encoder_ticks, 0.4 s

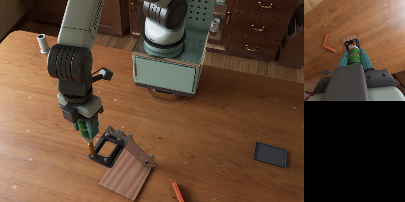R joints 29 32 29 89 -17 62 19, 515 -112 335, 3 0 -100, -27 -96 -1, 38. Camera 923 170 1002, -62 -16 -77, -26 96 1
2378,2416,2377,3057,1857,2752,2268,38

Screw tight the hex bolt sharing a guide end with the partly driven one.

2374,2416,2376,3052,1856,2764,2269,28
